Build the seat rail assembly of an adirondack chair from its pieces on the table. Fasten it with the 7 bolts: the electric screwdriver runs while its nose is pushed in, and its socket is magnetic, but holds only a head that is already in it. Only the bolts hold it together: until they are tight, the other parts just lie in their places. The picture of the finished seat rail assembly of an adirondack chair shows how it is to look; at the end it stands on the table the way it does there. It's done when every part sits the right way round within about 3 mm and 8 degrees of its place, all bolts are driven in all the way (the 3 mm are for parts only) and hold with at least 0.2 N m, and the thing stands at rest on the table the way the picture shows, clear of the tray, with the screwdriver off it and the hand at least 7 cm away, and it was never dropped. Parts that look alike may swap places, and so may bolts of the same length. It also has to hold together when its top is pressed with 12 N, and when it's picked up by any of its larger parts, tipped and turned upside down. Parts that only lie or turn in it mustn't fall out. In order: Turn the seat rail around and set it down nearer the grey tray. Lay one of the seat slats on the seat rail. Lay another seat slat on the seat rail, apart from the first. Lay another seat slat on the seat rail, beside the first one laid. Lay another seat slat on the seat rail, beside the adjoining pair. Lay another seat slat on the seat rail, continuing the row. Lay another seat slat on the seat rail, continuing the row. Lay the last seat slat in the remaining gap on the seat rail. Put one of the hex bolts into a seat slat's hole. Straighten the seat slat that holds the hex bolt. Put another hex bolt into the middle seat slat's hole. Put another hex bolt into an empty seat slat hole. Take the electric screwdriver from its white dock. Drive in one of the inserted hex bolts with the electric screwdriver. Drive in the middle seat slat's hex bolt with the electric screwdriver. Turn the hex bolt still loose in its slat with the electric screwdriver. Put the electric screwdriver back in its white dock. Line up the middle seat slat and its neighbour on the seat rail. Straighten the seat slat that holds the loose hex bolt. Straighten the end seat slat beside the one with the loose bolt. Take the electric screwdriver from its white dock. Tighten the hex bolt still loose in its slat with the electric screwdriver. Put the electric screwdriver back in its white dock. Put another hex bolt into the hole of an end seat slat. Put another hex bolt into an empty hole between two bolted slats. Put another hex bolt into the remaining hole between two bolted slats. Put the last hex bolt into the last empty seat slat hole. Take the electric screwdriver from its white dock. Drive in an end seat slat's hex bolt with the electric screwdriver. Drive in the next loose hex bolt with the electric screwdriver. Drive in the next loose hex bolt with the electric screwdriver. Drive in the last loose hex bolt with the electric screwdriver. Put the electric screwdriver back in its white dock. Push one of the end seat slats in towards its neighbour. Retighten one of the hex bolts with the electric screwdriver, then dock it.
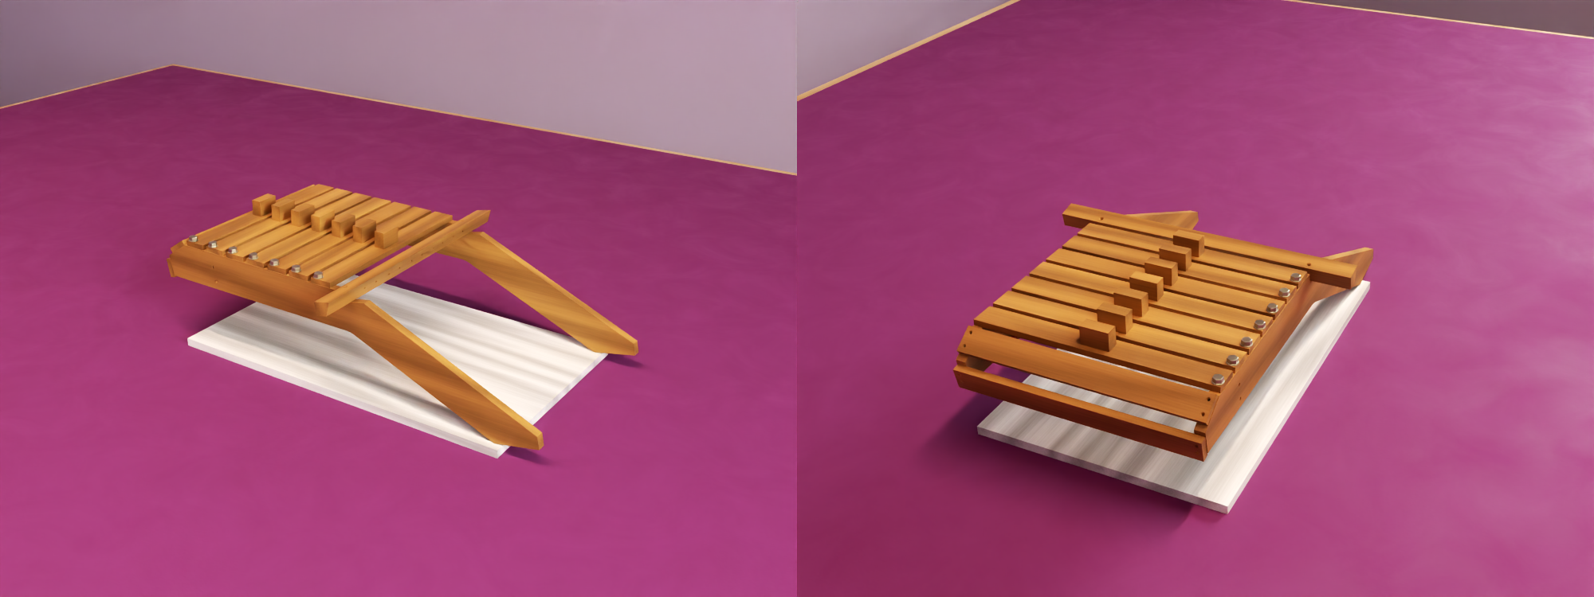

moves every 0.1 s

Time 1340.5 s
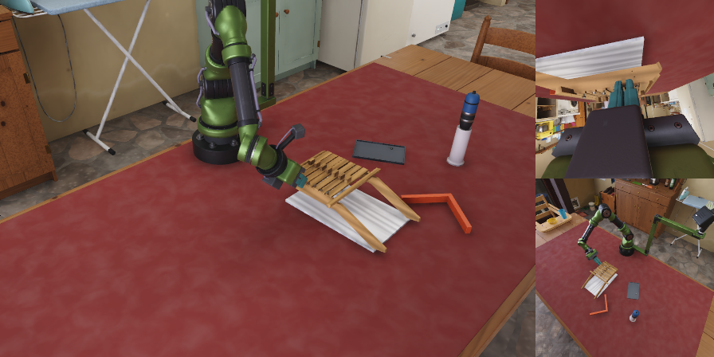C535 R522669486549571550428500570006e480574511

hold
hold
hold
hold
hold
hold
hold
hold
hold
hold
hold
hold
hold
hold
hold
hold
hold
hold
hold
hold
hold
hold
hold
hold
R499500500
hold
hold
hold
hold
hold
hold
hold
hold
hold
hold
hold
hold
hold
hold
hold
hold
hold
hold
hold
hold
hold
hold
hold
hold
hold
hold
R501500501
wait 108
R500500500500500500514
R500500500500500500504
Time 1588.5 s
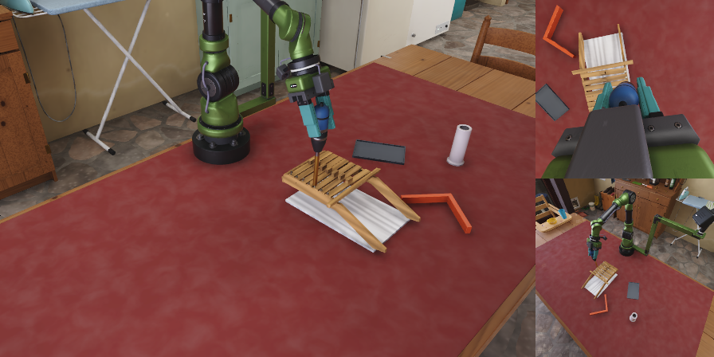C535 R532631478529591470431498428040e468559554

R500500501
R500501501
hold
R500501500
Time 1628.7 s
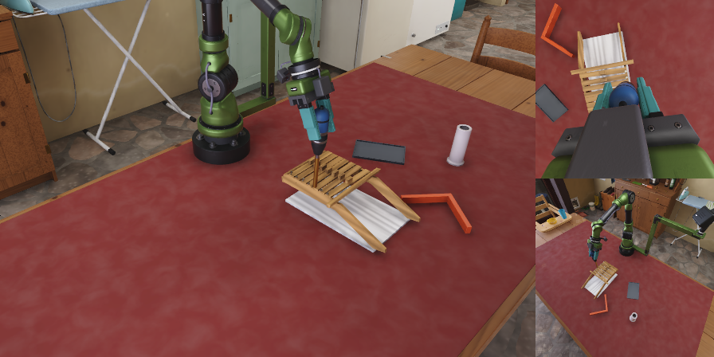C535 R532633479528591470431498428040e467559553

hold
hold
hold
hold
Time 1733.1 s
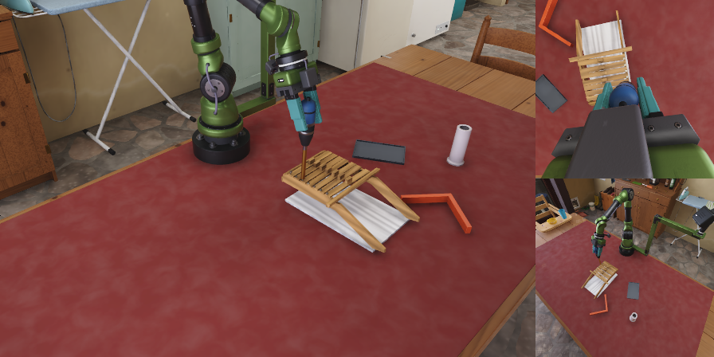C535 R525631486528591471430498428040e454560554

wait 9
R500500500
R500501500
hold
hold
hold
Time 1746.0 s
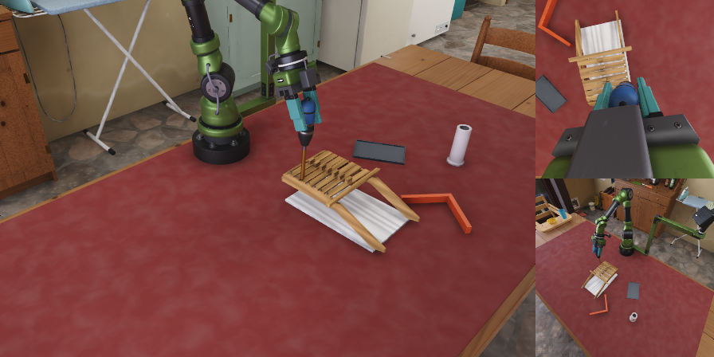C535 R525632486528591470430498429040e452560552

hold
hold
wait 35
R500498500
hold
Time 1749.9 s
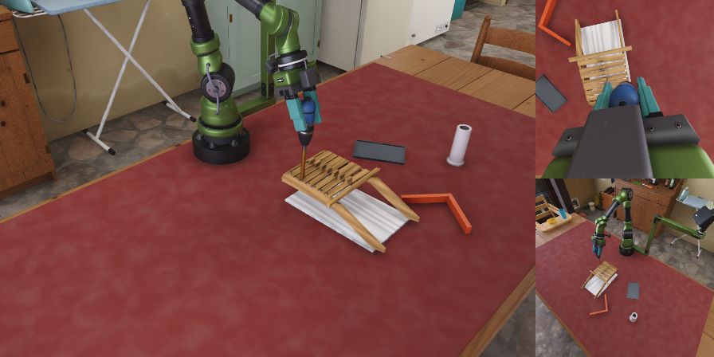C535 R525632486528592471430498429040e452560552

R501498500
hold
hold
hold
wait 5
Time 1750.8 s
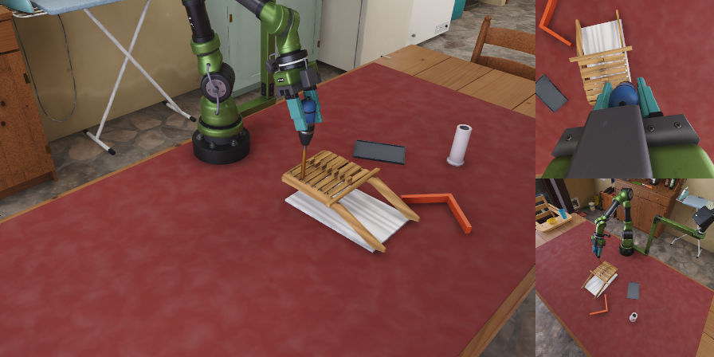C535 R525631486528592471430499429040e452560552

hold
hold
hold
hold
hold
hold
hold
hold
hold
hold
R500500499
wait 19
R500500500
R500501500
hold
hold
hold
hold
hold
hold
hold
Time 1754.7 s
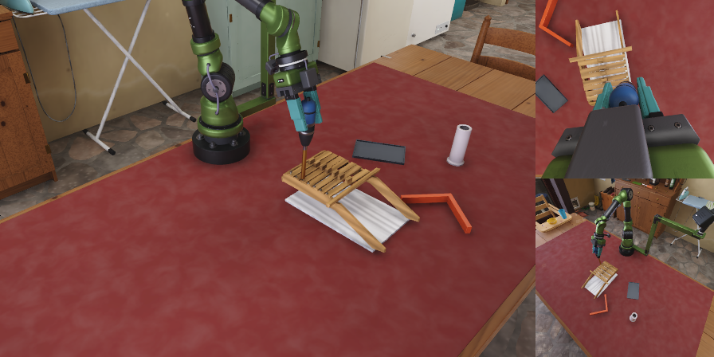C535 R525631486528592471430499429040e453560552

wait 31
R503500502499500501500
R506499503498500504500
R508499503497500505500
R508499503497500506500
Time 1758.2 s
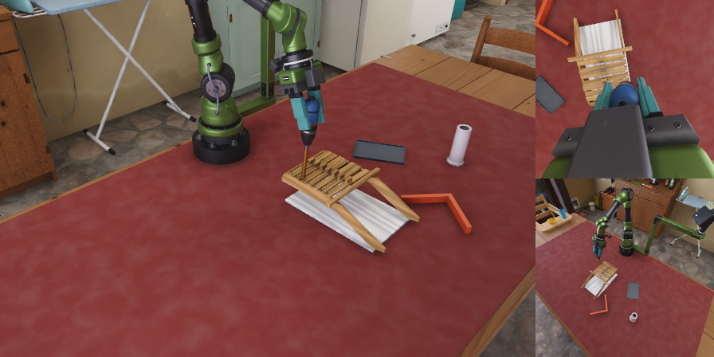C535 R527632487523592469430494429040e455560552

R508499504497499506500
R507499504497499505500
R505500503498500503500
R502501500
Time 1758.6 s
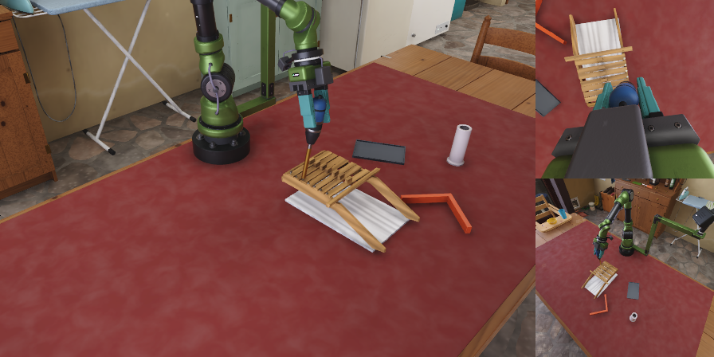C535 R530632488517592465431486429040e460559553

hold
R499501500
R499501500
R499502500
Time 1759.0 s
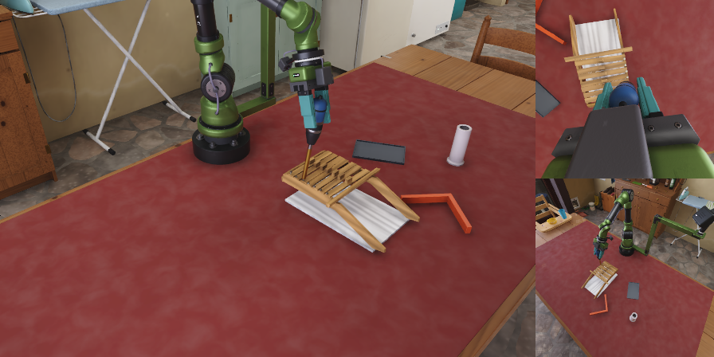C535 R530632488517592465431486429040e460559553

R498501499501500499500
R496500497501500498500
R495500497502500496500
R494500497502500495500
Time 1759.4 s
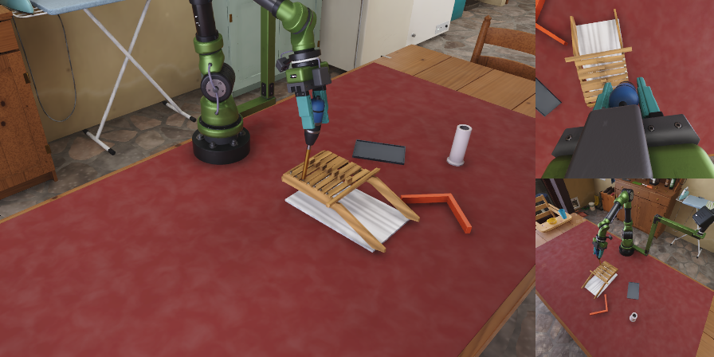C535 R529632487519592466431488429040e458559553

R494500497502500495500
R494500496503500495500
R495501497503500496500
R496501498502500497500
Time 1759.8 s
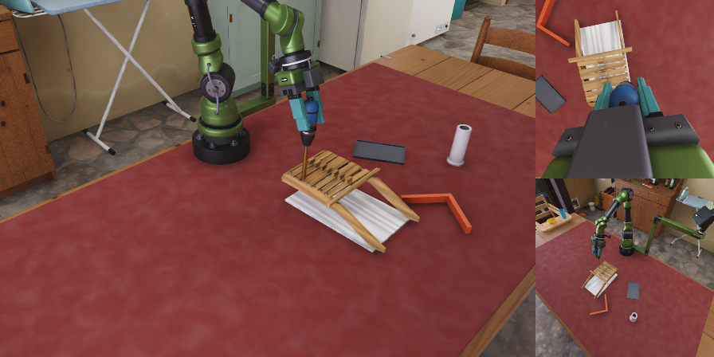C535 R526631486526592470430496428040e454560552

R497501499501500498500
R499501501
hold
R500501501
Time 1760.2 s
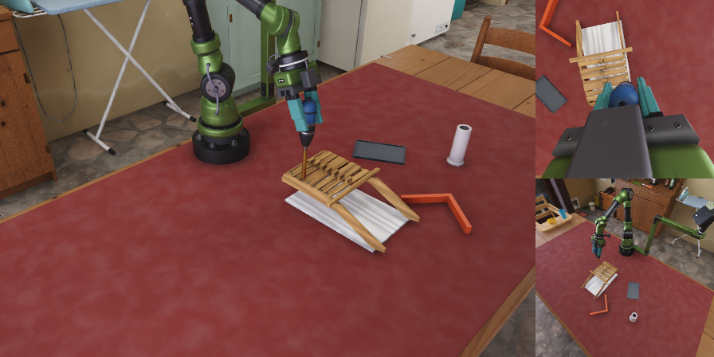C535 R525631486528591471430498428040e453560553

hold
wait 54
R500500500
R500499499e498500497
hold
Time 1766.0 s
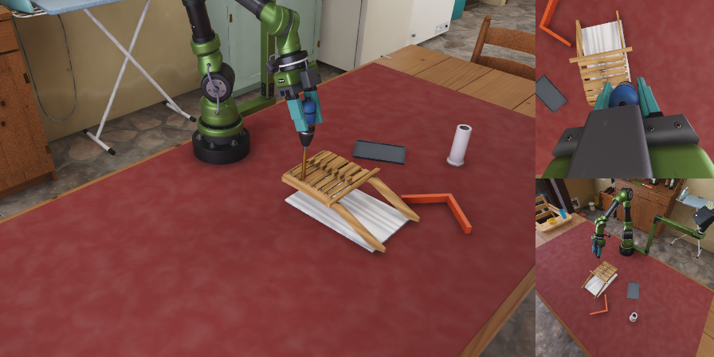C535 R525631485528592471430499428040e453560552

R499498500
hold
hold
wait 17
R499500500
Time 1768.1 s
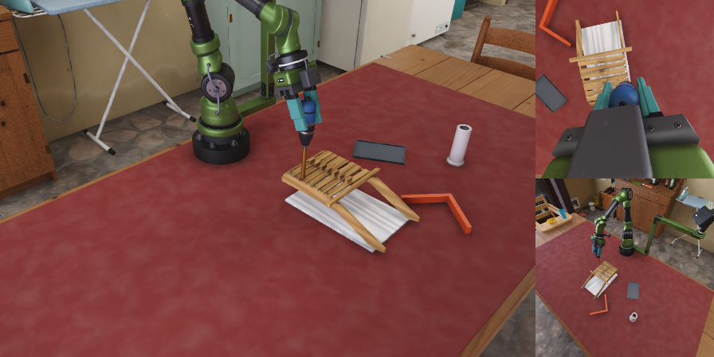C535 R525631485528592471430498428040e452560552

hold
hold
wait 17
R500500501
hold
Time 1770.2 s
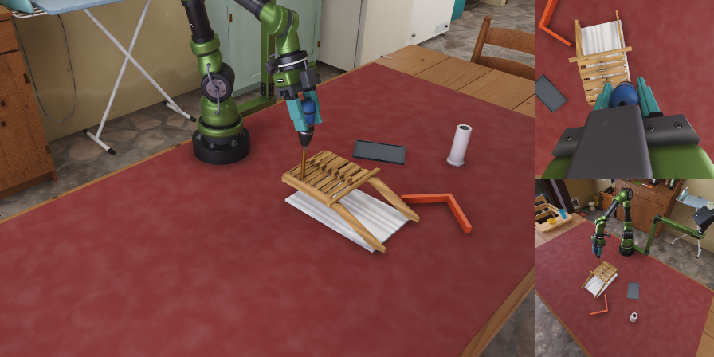C535 R525631486528591471430498428040e452560552

hold
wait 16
R500499500500500499500
hold
hold
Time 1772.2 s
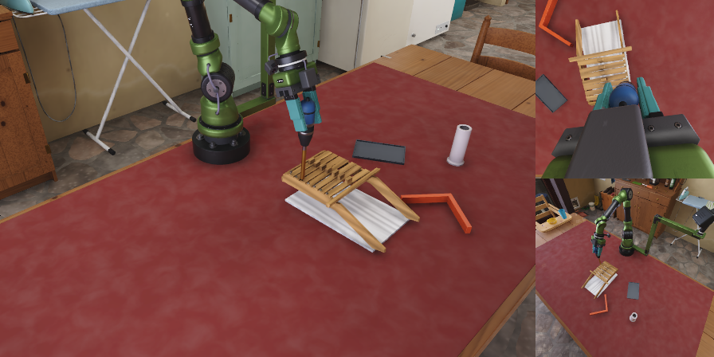C535 R525632486528591471430499428040e452560552

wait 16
R501498500
hold
R500498500
hold
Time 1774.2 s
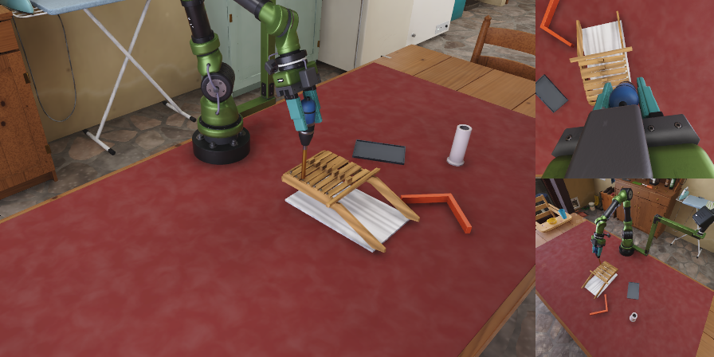C535 R525631486529591471430499428040e452560552

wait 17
R499500500
hold
R498500500
hold
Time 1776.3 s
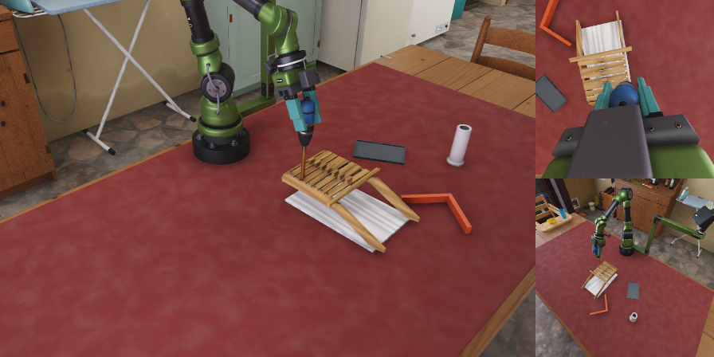C535 R524631486529591471430499428040e451560552

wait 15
R500500500
hold
R500501500
hold
hold
hold
hold
hold
hold
hold
R500500500500500501500
hold
hold
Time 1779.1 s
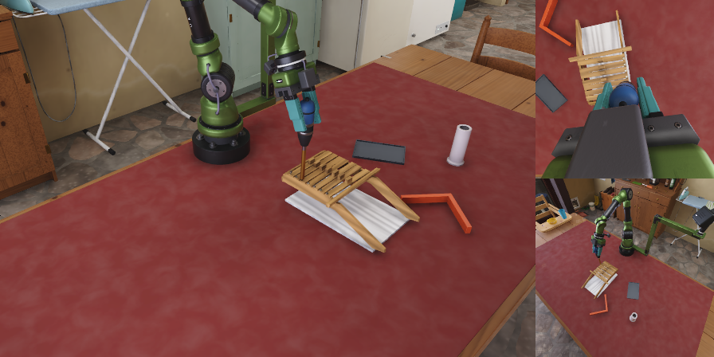C535 R524632486528591471430499428040e451560552

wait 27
R500501500
R500502500
R500503500
R499505500
hold
hold
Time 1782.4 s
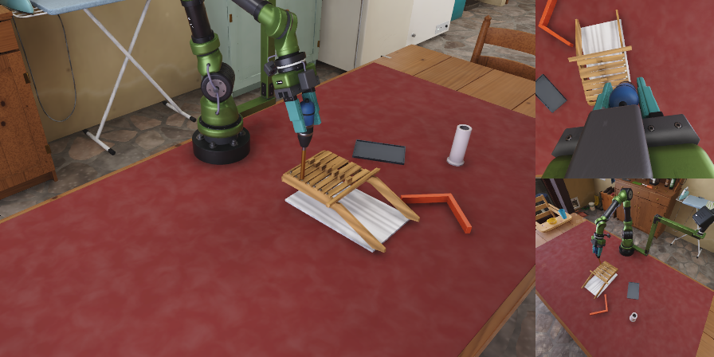C535 R524632486529591471430499428040e452560552

R500503500
hold
hold
hold
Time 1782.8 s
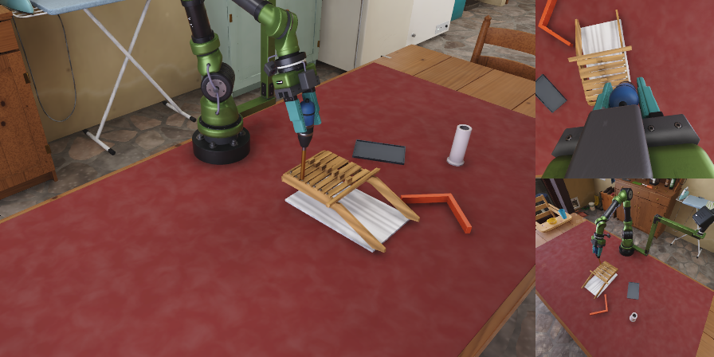C535 R525632486528591471430499428040e452560552

hold
hold
hold
hold
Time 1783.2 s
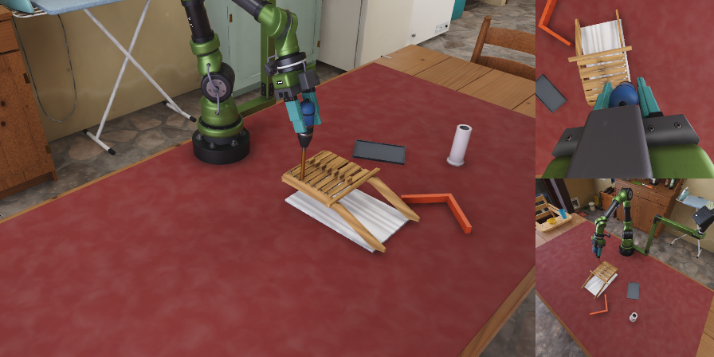C535 R525632486528591471430499428040e452560552

hold
hold
hold
hold
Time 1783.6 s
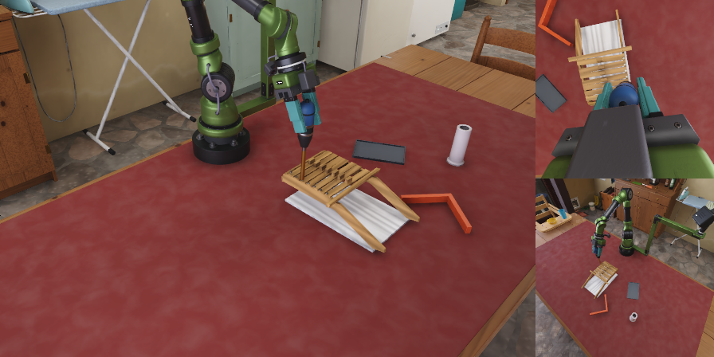C535 R525632486528591471430499428040e452560552

hold
hold
R500503500
hold
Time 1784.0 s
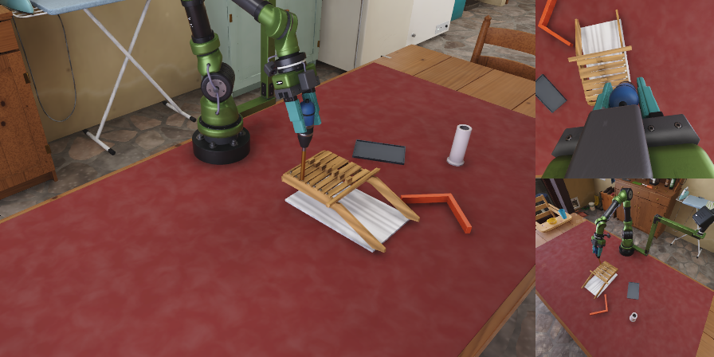C535 R525633486528591471430499428040e452560552

R500503500
hold
R500503500
hold
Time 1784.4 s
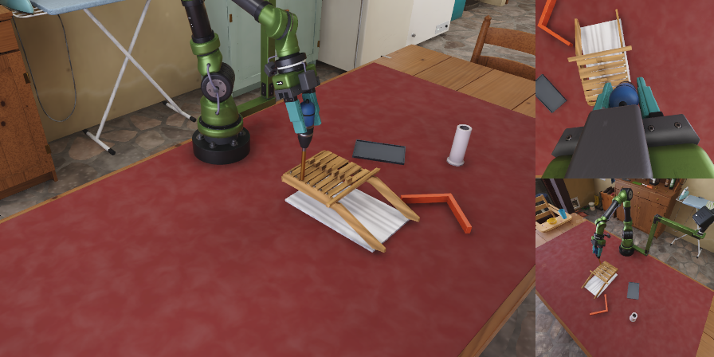C535 R525633486528591471430499428040e452560552

R500503500
hold
R500503500
hold
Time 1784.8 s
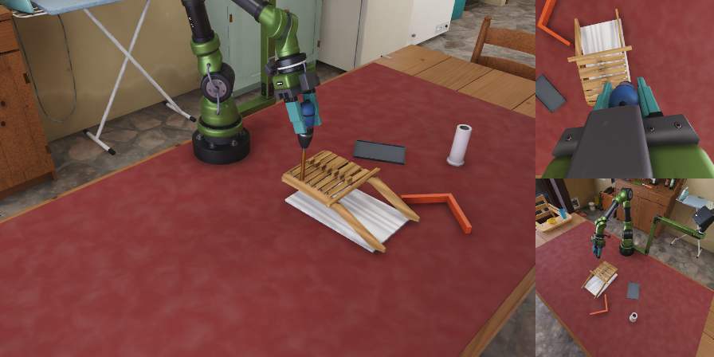C535 R525633486528592471430499428040e452560552

R500503500
hold
R500503500
hold
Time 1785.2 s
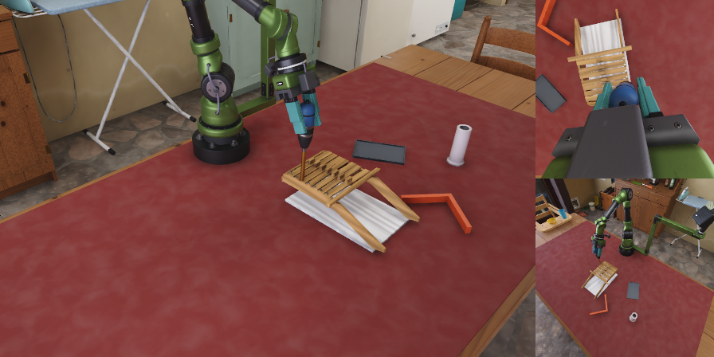C535 R525633486528592471430499428040e452560552

R499503500
hold
hold
hold
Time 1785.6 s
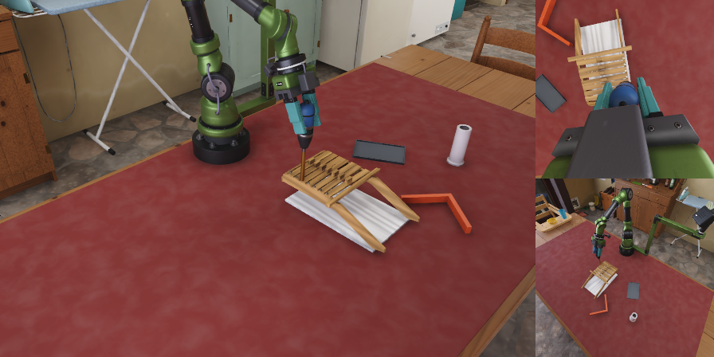C535 R524633486528591471430499428040e452560552

hold
R500503499
hold
R500502500
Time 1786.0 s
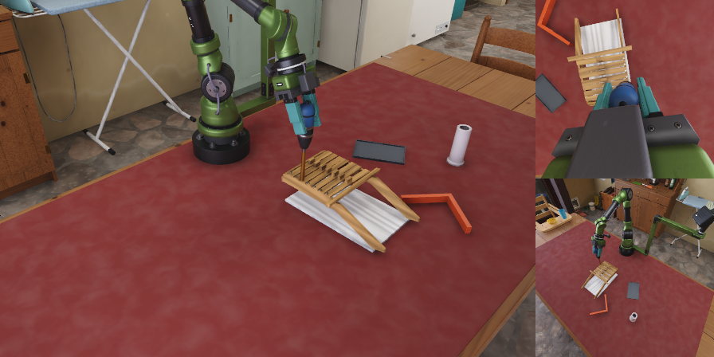C535 R525633486528592471431499428040e452560552

R500502500
hold
hold
R500503499
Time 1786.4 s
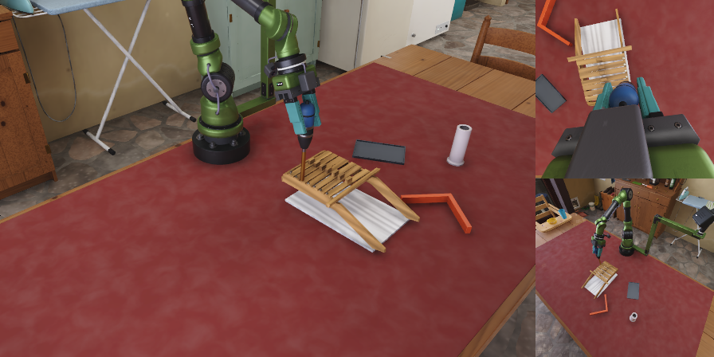C535 R525633486528592471430499428040e452560552

hold
R499502500
hold
R499503500
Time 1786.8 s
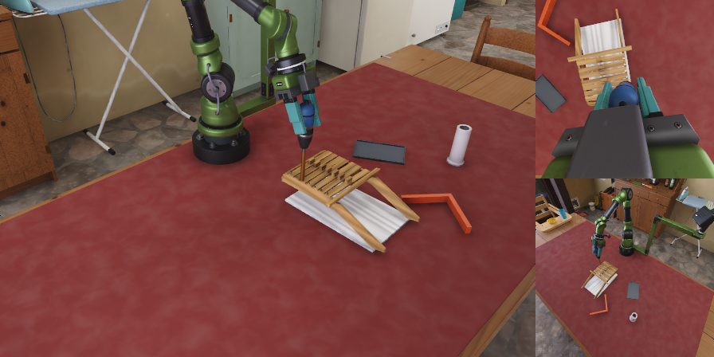C535 R524633486529591471430499428040e452560552

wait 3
R500503500
hold
R500504500
hold
hold
R499503500
hold
R500504500
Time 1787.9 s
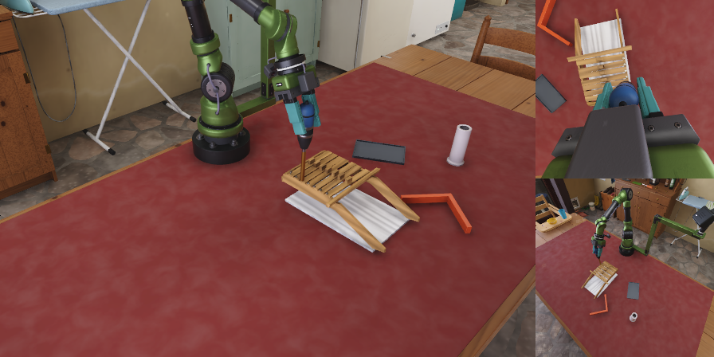C535 R524633486529591471430499428040e452560552

hold
R500504500
hold
R500502500
R500499501
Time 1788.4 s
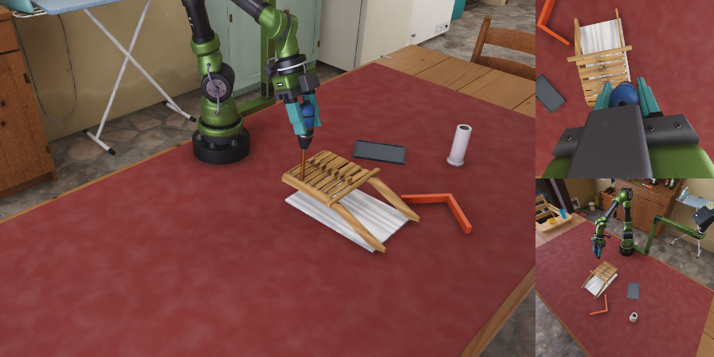C535 R525633486528591471430499428040e452560552

R500498501
hold
R500501500
hold
hold
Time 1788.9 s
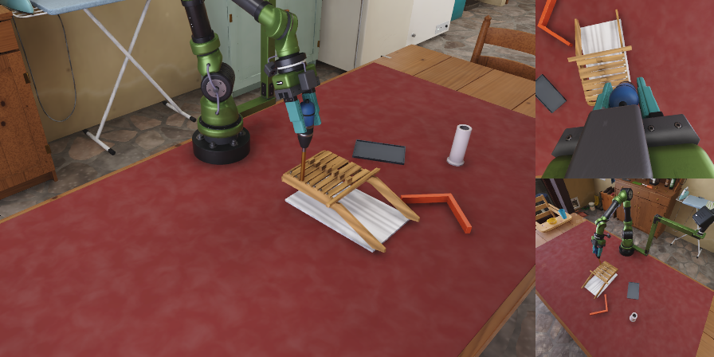C535 R525633486528591471430499428040e452560552

hold
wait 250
R501500499
R502500498502500502500
R506500495504500504500
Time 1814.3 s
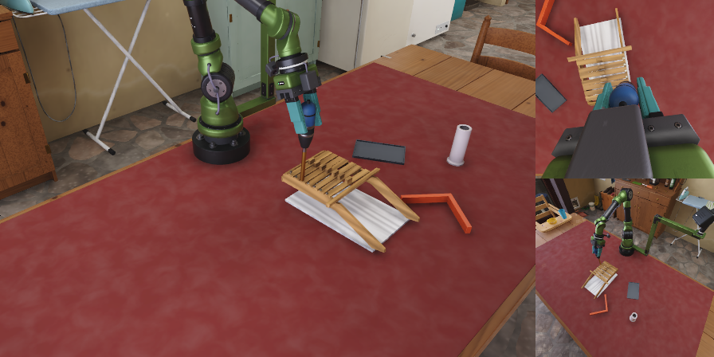C535 R525633485526593473430499428040e454560552

R509501492507500507500
R511502489509500509500
R512503488509500510500
R514504486509500510500
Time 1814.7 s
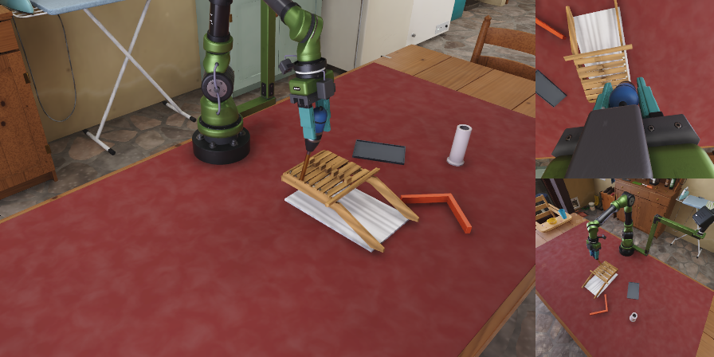C535 R529634481515598484431499428040e475559551

R514505485509501510500
R513506486508500510500
R512506487508499509500
R511506489507500508500
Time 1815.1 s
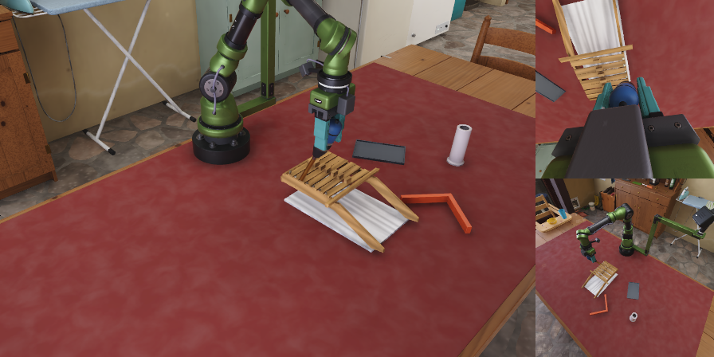C535 R535637475498600501431499428040e500566544

R509503492505500506500
R506499495503500503500
R503494497
R500489499498500498500
